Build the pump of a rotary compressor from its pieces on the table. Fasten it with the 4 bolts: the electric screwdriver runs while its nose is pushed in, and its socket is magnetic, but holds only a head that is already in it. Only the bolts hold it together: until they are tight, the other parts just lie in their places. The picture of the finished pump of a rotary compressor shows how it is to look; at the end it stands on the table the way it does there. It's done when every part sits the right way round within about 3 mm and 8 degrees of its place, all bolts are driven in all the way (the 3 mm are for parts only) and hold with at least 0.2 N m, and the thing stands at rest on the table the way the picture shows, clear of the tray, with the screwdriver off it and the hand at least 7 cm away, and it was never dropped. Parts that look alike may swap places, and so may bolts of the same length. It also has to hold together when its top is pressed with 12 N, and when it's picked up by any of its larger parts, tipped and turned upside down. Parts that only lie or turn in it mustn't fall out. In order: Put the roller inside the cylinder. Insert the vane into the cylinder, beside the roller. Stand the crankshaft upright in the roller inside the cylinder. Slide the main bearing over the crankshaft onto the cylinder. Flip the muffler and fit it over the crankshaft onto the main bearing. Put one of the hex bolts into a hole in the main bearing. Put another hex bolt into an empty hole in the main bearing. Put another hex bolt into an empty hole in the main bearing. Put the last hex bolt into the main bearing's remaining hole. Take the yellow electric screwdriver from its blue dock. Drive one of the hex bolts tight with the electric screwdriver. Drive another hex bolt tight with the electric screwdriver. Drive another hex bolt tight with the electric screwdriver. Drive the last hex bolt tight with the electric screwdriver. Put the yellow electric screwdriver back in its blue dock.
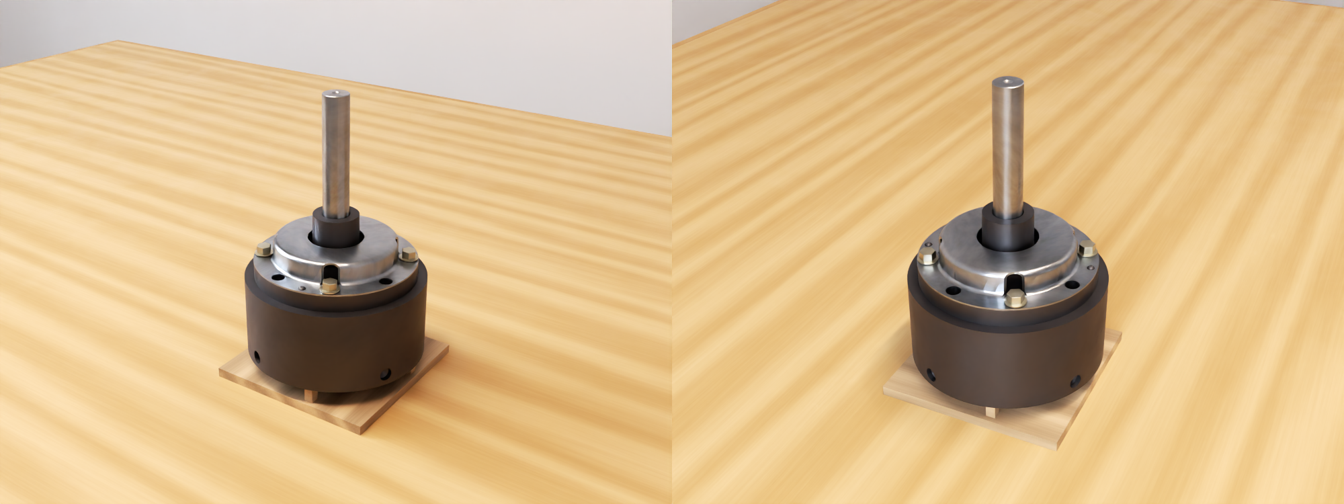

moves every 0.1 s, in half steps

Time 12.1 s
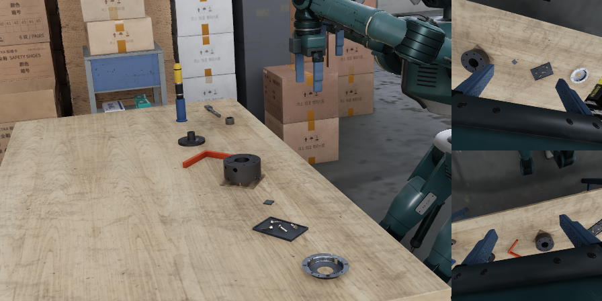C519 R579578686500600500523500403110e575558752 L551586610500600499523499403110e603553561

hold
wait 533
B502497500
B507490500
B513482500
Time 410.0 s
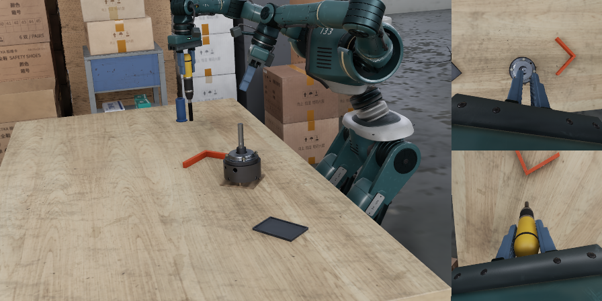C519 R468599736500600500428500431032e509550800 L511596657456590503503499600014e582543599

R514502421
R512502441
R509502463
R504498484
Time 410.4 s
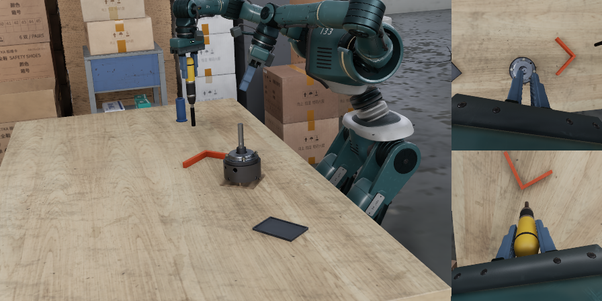C519 R470599724500600500428500431032e507550790 L510596657456590503503499600014e582543599

R501496496
hold
R500498500
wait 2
B500501500
B498505500
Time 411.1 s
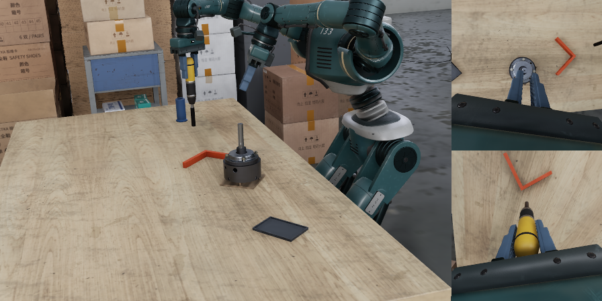C519 R470599724500600500428500431032e507550790 L511596657456590503503499600014e583543599

B496510500
B495515500
B493519500
B492523500
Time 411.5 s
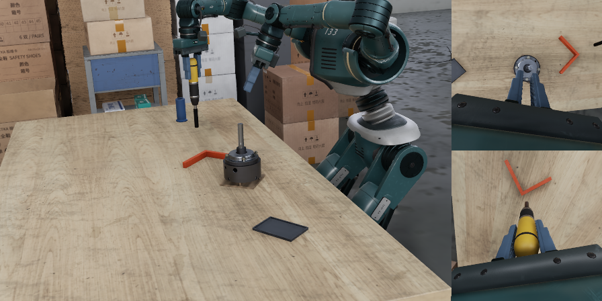C519 R473599719500600500428500431032e511550785 L514596652456590503503499600014e586543594

B490527500
B489530500
B488533500
B487535499
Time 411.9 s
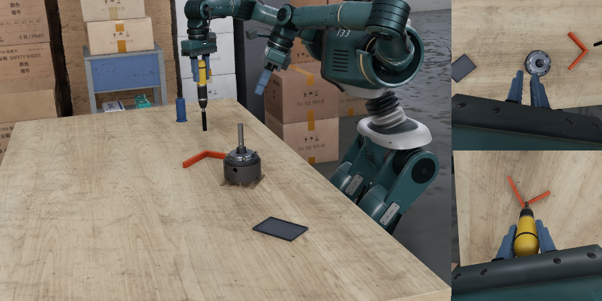C519 R481599708500600500428500431032e518550773 L521596641456590503503499600014e593543583

B487537499
B486538500
B486538500
B487537500
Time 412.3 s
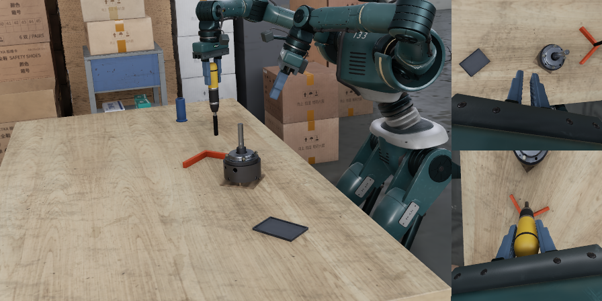C519 R490599694500600500428500431032e528550759 L531596627456590503503499600014e603543568

B487536500
B487535500
B488532500
B490530500
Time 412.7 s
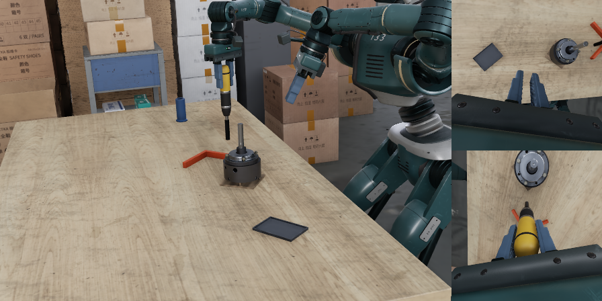C519 R499599680500600500428500431032e537550746 L540596613456590503503499600014e612543555

B491526500
B492522499
B493518500
B495514500
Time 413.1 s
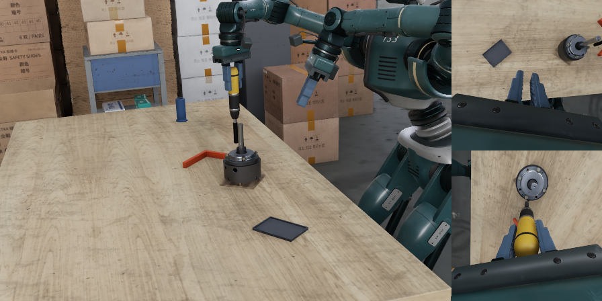C519 R505599672500600500428500431032e542550737 L546596605456590503503499600014e617543546

B497509500
hold
hold
hold
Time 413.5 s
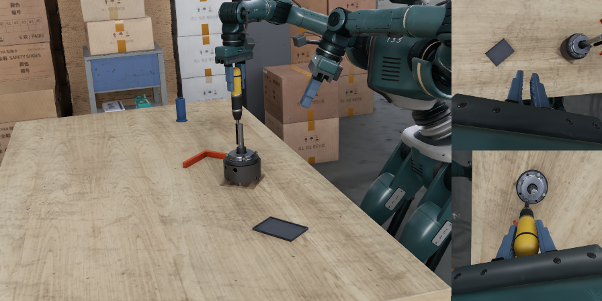C519 R506599670500600500428500431032e544550735 L547596603456590503503499600014e618543544

hold
hold
hold
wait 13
R501500499
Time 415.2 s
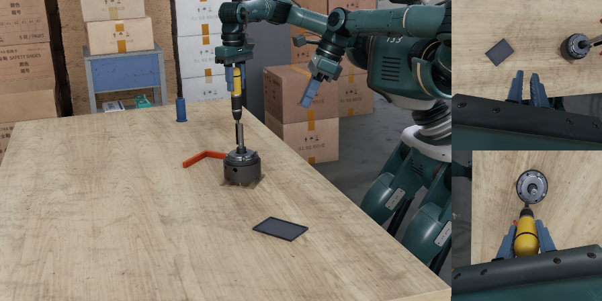C519 R506599670500600500428500431032e544550735 L547596603456590503503499600014e618543544

hold
R501502499
R501504499
R503504497
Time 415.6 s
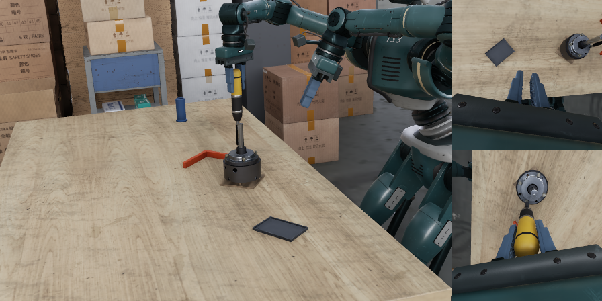C519 R506600669500600500428500431032e543550735 L547596603456590503503499600014e618543544

R501502499
R501502499
R501502499
hold
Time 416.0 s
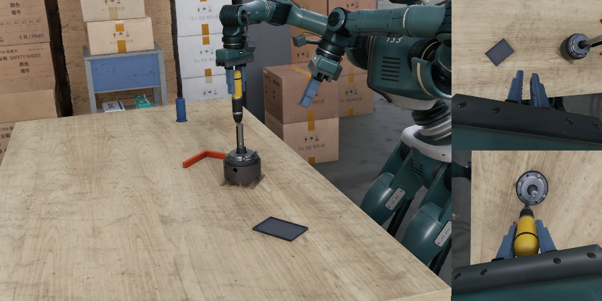C519 R507601669500600500428500431032e543550735 L547596603456590503503499600014e618543544

hold
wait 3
R500498500
R500504500
R500510500
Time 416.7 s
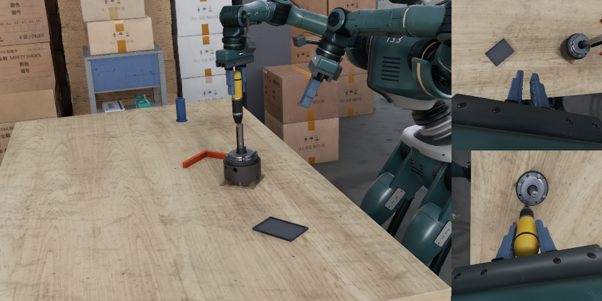C519 R507602669500600500428500431032e543551735 L547596603456590503503499600014e618543544

R501512501
R500512500
R500514500
hold
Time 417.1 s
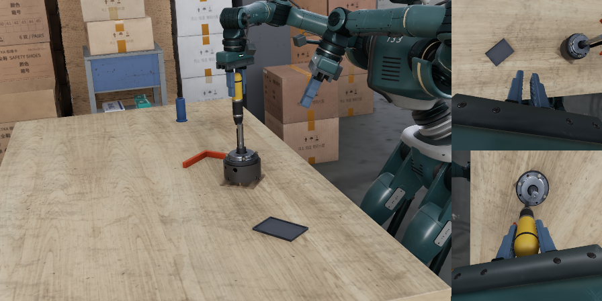C519 R507603669500600500428500431032e543551735 L547596603456590503503499600014e618543544

R500510500
R500506500
R500510500
hold
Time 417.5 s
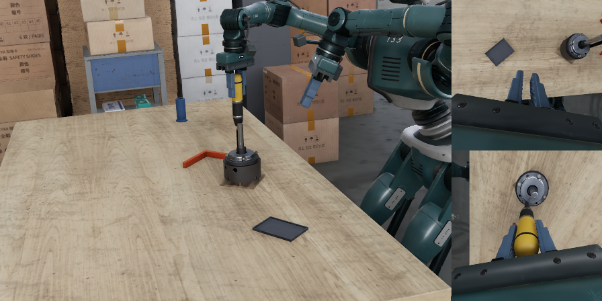C519 R507604669500600500428500431032e543552735 L547596603456590503503499600014e618543544

R500510500
R499510501
R499512501
hold
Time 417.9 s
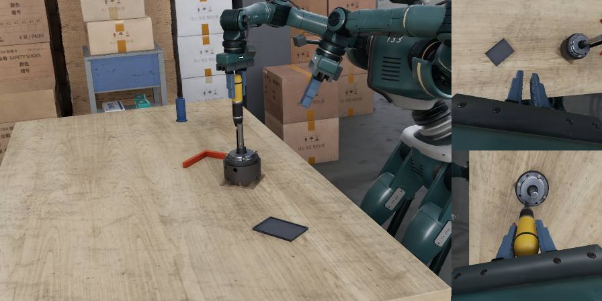C519 R507604669500600500428500431032e543552735 L547596603456590503503499600014e618543544

hold
R500512500
hold
hold
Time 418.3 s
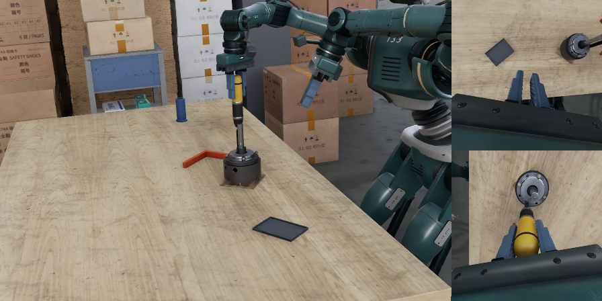C519 R507605669500600500428500431032e543552735 L547596603456590503503499600014e618543544

hold
R500512500
hold
hold
